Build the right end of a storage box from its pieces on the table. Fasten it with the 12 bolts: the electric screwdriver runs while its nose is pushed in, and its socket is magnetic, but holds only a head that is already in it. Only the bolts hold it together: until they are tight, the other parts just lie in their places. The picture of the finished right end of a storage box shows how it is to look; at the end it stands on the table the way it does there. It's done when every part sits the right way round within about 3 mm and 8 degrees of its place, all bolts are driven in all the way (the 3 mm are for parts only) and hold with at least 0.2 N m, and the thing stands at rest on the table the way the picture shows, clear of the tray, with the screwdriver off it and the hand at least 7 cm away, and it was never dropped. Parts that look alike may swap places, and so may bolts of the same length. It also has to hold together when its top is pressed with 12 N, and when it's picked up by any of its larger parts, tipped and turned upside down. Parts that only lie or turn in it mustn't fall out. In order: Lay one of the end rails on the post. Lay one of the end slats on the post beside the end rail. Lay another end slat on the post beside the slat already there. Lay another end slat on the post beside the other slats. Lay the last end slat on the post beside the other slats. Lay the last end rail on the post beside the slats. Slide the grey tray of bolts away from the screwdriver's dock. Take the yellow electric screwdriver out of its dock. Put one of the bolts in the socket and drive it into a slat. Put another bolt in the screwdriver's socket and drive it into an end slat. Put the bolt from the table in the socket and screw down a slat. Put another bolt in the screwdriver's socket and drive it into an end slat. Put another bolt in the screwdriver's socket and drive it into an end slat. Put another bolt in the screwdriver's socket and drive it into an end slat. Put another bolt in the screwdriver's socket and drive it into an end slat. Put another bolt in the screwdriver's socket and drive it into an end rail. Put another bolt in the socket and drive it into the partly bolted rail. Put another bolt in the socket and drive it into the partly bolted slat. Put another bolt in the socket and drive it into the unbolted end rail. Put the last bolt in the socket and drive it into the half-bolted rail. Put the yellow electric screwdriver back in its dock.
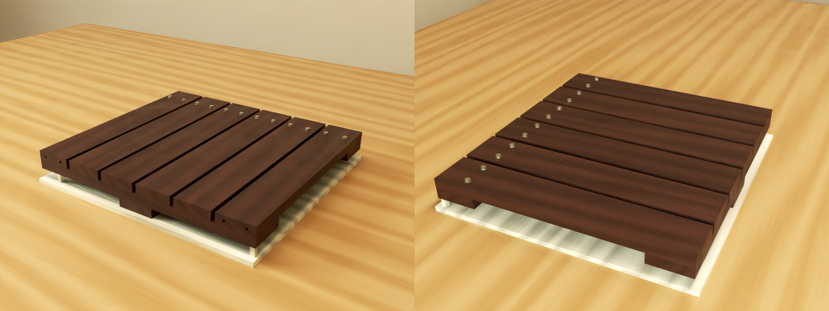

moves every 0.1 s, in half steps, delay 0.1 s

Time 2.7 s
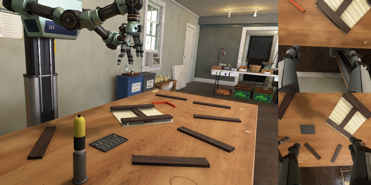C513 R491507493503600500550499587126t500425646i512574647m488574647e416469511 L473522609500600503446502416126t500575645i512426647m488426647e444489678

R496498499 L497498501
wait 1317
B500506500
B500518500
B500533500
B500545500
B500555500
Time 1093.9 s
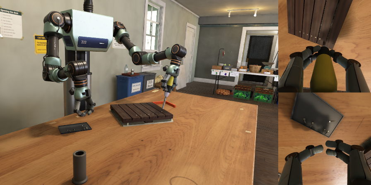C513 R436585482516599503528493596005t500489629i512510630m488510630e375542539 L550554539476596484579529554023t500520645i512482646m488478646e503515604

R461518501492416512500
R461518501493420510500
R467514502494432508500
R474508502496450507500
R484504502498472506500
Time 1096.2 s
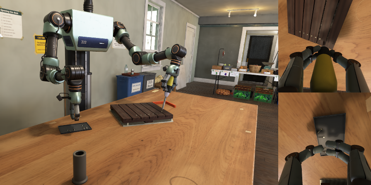C513 R426590482502600504453498588005t500489629i512510630m488510630e372542541 L550554539476596484579529554023t500520645i512482646m488478646e503515604

hold
hold
hold
hold
hold
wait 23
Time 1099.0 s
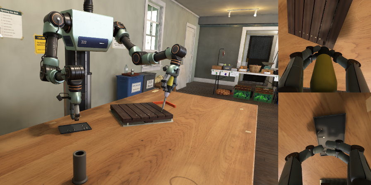C513 R426590482502600504453498588005t500489629i512510630m488510630e372542541 L550554539476596484579529554023t500520645i512482646m488478646e503515604

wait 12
Li500516493
hold
hold
hold
hold
hold
hold
hold
hold
hold
hold
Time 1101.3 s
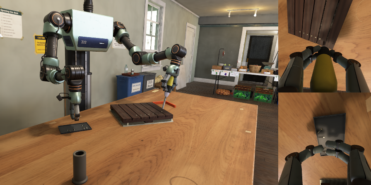C513 R426590482502600504453498588005t500489629i512510630m488510630e372542541 L550554539476596484579529554023t500520645i512482646m488478646e503515604

hold
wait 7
R499500502
R496512499498498499500 L496500502
R492528497498496499500 L492506502i500515494
R491540496500496500500 L492508502
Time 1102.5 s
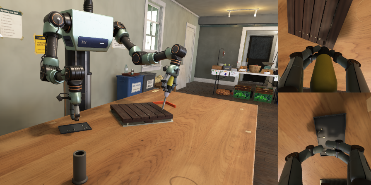C513 R426592482502600503452498588005t500489629i512510630m488510630e371542541 L550555539476596484579529554023t500520645i512482646m488478646e502516604

R491542496500496500500 L494504501
R492534497 L499502502
R496524499497498501500 L499500502
R497514501 L501498503
R498506503
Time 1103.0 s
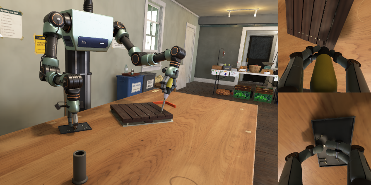C513 R424601481502600503450498586005t500489629i512510630m488510630e371543542 L549557539476596484579529554023t500520645i512482646m488478646e502516604

R494500508 L501496506
R494498513 L503496507
R493498517 L501498506501500498500
R493496517 L501498503502500497500
R493496514 L494496498504500493500
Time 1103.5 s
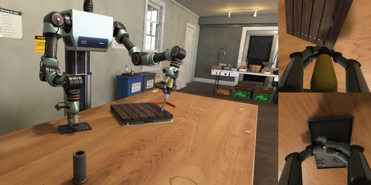C513 R423602483502600502450499586005t500489629i512510630m488510630e369543544 L550557539477596484579528554023t500520645i512482646m488478646e502516604

R494496513 L486492493507500490500
R496492507501502498500 L479492488511500488500
R499484502501508498500 L478492486512500486500
R499482497500532500500 L477494484513500484500
R501482496500562500500 L477496484512500486500
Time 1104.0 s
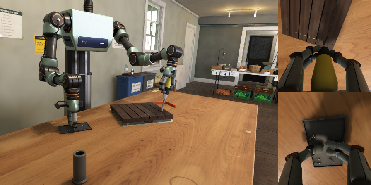C513 R423600485502600503454499589005t500489629i512510630m488510630e368543545 L546556536487599491582516556023t500520645i512482646m488478646e495517599

R499484494500586500500 L480498487509500487500
R497484493500598500500 L484496492508500488500
R498484492500606500500 L486496496506500492500
R500486493500606500500 L492494497503500495500
R501486496500604500500 L496496499502500497500
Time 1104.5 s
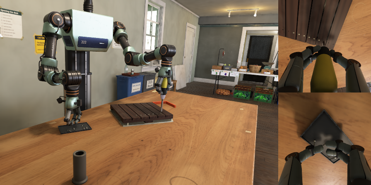C513 R422596483504600500526499597005t500489629i512510630m488510630e368543543 L542556533496600499583504556023t500520645i512482646m488478646e490517595

R501486496500600500500
R500484493500600500500
R500484493500604500500
R499486494500604500500
R499488494500596500500
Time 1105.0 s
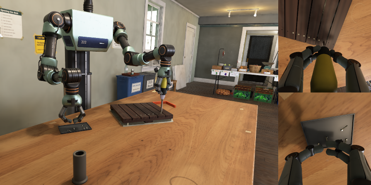C513 R421593481502600497594499535005t500489629i512510630m488510630e369542540 L541556533497600500583502556023t500520645i512482646m488478646e489516594

R499486494500590500500
R501488496500578500500
R499492497500548500500
R500496500
R499498502500504500500
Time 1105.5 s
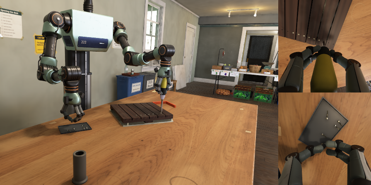C513 R421591480500600496594499465005t500489629i512510630m488510630e369541538 L541556533497600500583502556023t500520645i512482646m488478646e489516594

hold
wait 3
Lt500480491i500514494m500516494
L501496503502500501500t500484494i500511496m500512496
L501498503t500488496i500508497m500509497
L499498502502500501500t500490497i500506498m500507498
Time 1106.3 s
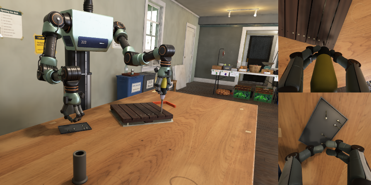C513 R421591480500600496593499464005t500489629i512510630m488510630e369541538 L541556533497600500583502556023t500520645i512482646m488478646e490516594

L498500503t500492497i500505498m500507498
L498500503t500493498i500504499m500506499
Lt500494498m500505499
L498498503i500504499
L499500502t500495499i500504499m500505499
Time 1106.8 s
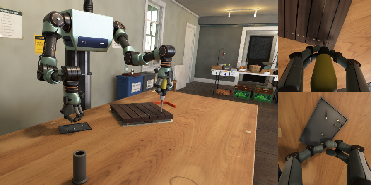C513 R422591480500600497593499464005t500489629i512510630m488510630e369541538 L541557533496600501583502556025t500521646i512481646m488477646e490516594

Li500503499
L499500502t500496499m500504499
Lt500498499i500501499m500502499
Lt500500499i500499500m500499500
Lt500501500
Li500499500m500499500
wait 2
